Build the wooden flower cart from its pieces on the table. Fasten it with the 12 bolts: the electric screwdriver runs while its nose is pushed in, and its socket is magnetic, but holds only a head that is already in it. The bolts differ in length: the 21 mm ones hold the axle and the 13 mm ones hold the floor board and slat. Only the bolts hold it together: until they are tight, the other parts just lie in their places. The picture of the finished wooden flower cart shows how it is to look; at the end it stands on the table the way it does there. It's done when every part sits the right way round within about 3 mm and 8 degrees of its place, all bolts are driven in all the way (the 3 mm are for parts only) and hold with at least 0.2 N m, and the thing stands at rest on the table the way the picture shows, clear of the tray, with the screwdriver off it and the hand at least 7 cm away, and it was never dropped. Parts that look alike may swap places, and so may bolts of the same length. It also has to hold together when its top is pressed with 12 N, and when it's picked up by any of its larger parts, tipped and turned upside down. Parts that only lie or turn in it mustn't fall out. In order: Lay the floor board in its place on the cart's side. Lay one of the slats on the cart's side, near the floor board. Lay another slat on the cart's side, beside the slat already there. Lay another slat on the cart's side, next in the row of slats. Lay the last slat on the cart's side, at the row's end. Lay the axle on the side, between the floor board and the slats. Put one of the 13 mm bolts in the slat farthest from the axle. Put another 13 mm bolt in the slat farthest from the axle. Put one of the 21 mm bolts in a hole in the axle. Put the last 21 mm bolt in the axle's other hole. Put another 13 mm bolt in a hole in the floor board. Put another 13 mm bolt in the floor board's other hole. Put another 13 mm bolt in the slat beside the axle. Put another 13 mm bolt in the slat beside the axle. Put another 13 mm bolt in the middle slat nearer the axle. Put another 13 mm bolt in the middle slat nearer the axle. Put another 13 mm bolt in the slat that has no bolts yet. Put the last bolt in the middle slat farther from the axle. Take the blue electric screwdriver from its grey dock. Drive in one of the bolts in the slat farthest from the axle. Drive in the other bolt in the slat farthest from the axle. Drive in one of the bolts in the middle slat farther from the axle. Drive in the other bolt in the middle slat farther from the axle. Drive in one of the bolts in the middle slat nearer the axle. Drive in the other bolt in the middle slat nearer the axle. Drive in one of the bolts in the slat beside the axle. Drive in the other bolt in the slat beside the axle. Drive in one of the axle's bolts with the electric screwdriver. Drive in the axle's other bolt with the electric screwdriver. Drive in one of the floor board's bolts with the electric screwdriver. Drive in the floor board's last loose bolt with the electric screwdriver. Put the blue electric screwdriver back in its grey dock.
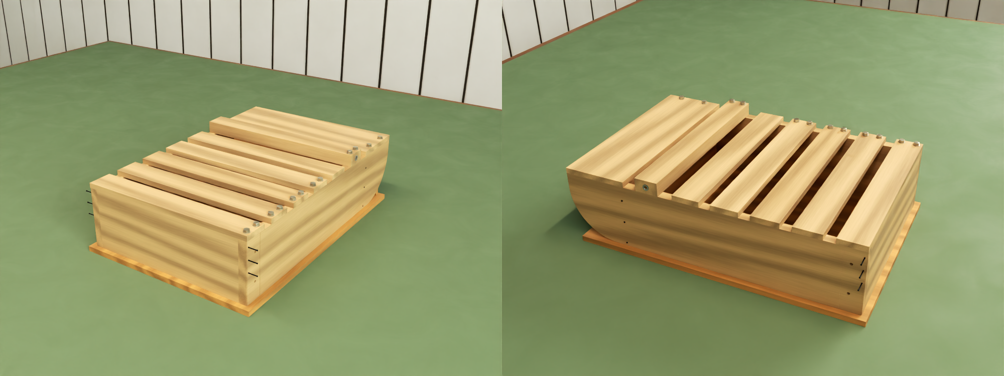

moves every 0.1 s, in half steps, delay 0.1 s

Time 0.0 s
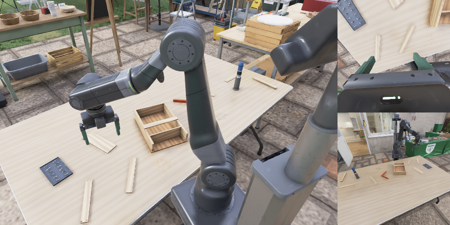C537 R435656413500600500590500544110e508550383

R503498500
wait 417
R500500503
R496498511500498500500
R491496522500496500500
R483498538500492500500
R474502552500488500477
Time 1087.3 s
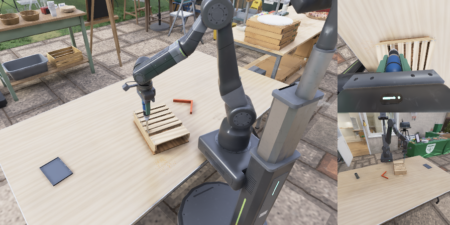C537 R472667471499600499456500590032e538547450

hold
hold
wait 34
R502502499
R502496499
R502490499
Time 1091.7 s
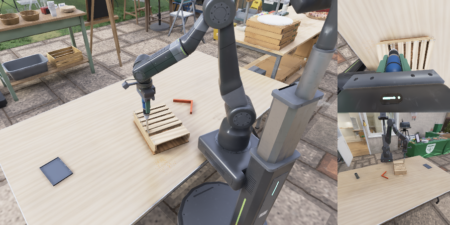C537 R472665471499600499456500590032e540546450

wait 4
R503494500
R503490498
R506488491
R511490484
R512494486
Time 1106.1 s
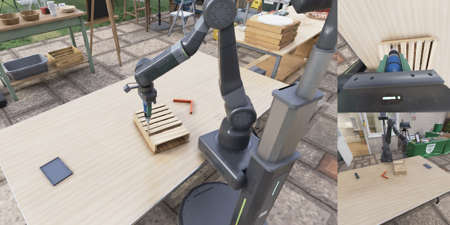C537 R474667468499600499456500590032e540546449

hold
hold
hold
hold
hold
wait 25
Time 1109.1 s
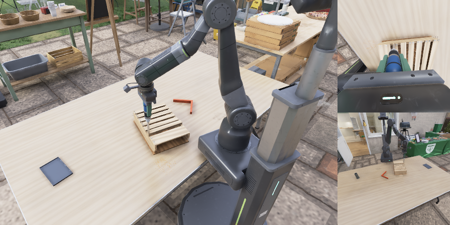C537 R474667468499600499456500590032e540546449

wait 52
R503506500
R501500502
R501492502
R503488500
R502486499
hold
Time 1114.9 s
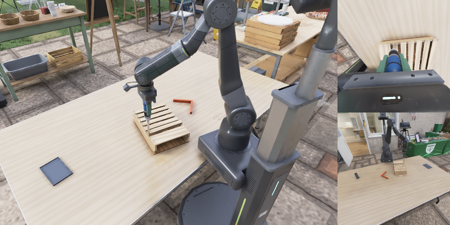C537 R474666468499600499456500590032e541546449

hold
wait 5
R503496500
R505494496
R508494491
R515494476
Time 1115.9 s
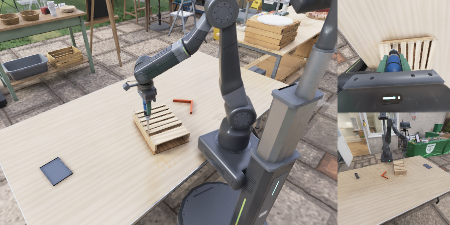C537 R474664467499600499456500590032e542545449

R519496463
R519502466
R515506476
R509508488
R504506495
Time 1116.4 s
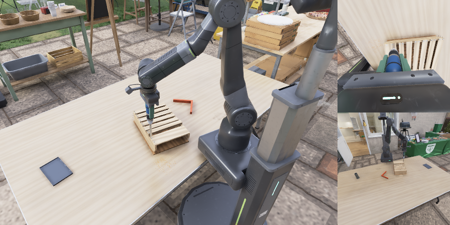C537 R477665460499600500456500590032e545544446

R503506500
R501506502
R503504500
R503502500
hold
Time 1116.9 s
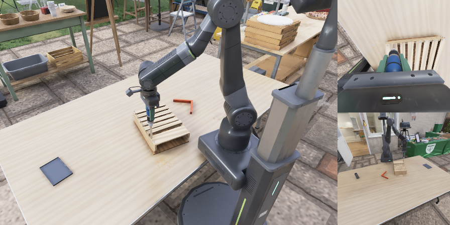C537 R478667459499600499456500590032e544545446

hold
hold
hold
hold
hold
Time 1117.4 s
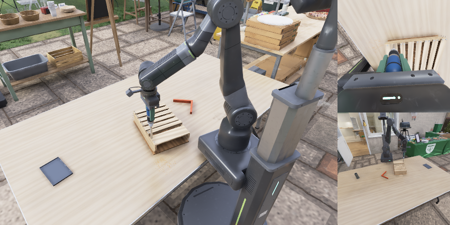C537 R478667459499600499456500590032e544545446

hold
hold
hold
hold
hold
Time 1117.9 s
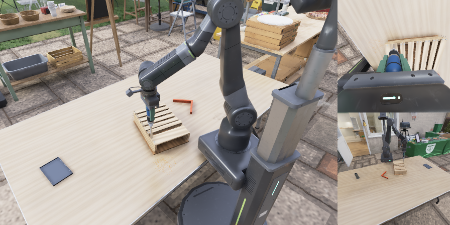C537 R478667459499600499456500590032e544545446

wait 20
R501500502
R501502502
R503504500
R503506500
hold
R501506502
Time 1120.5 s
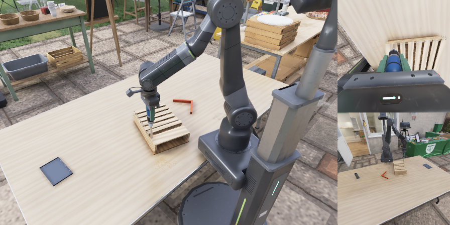C537 R478667459499600499456500590032e544545446

hold
hold
R501506502
hold
R501506502
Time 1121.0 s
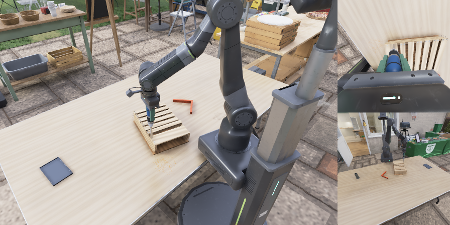C537 R478668459499600499456501590032e543545446

hold
R503506500
hold
R501506502
R501508502
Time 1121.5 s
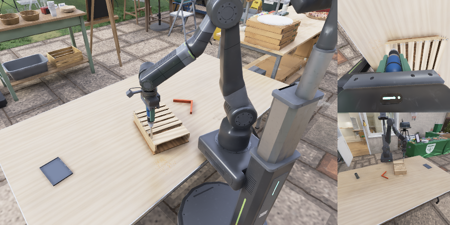C537 R478668459499600499456500590032e543545446

hold
hold
hold
hold
hold
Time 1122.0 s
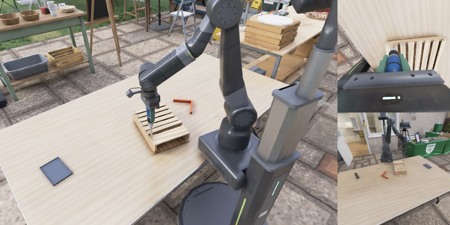C537 R478668459499600499456501590032e543545446

hold
R501508502
hold
hold
hold
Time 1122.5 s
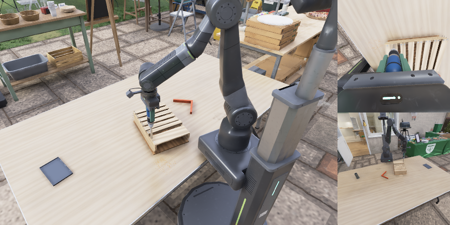C537 R478669459499600499456501590032e543545446

hold
hold
hold
R503508500
hold
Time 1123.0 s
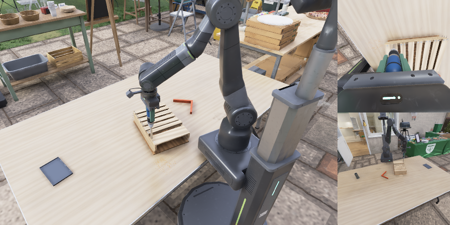C537 R478669459499600499456501590032e543545446

hold
hold
hold
hold
hold
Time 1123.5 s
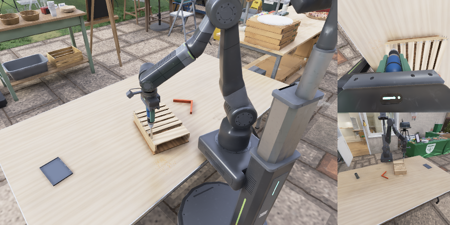C537 R478669459499600499456500590032e543545446

R501508502
hold
hold
hold
hold
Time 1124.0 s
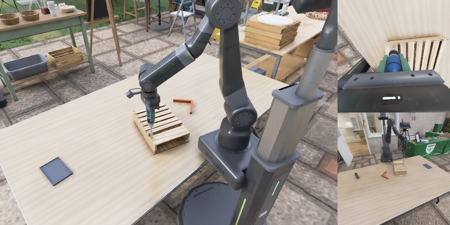C537 R478669459499600499456501590032e542545446

hold
hold
hold
R501508502
hold
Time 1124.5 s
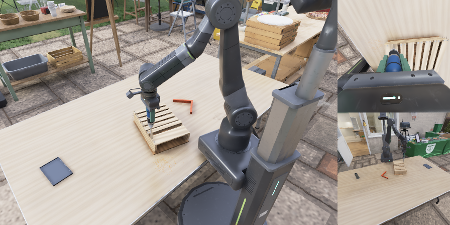C537 R478669459499600499455500590032e542545446

hold
R503506500
hold
hold
R501508502
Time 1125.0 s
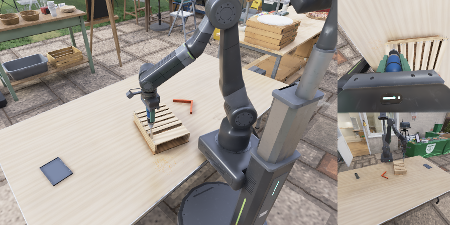C537 R478669459499600499456500590032e542545446

hold
hold
hold
hold
hold
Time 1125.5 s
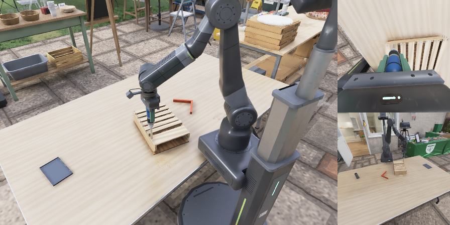C537 R478669459499600499456501590032e542545446

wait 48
R503502500
R503496500
R503490500
R503486500
R500486500
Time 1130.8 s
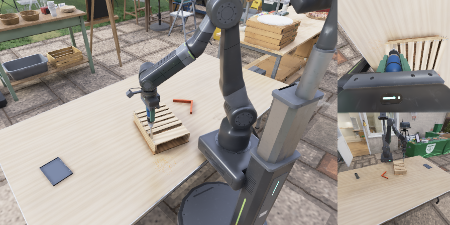C537 R478668459499600499456500590032e543545446

hold
hold
hold
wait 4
R503494500
R503490500
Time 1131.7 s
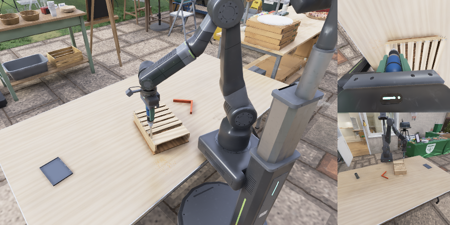C537 R478667459499600499456500590032e544545446

R507488492
R512490483
R516494475
R518498471
R515500476
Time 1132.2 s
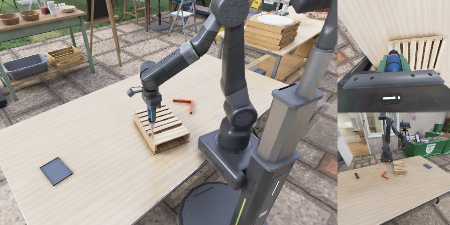C537 R480665455499600499456500590032e547544445

R508502487
R504504495
R502506499
R503506500
hold
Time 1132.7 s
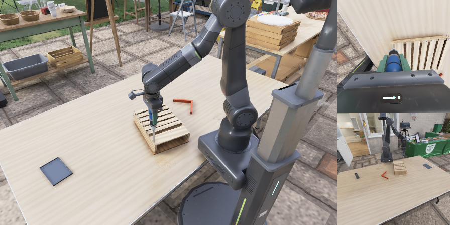C537 R481667452499600499456500590032e548544444

R502500503
hold
hold
hold
R503498500
hold
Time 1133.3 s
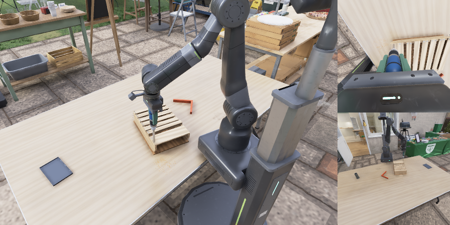C537 R481667452499600499456501590032e547544444

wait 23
R501500502
R501504502
R501506502
hold
hold
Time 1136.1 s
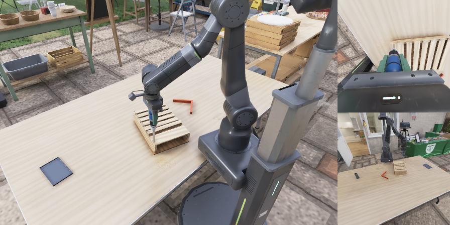C537 R481667452499600499456501590032e547544444

R501506502
hold
R503506500
R503506500
hold
R501506502
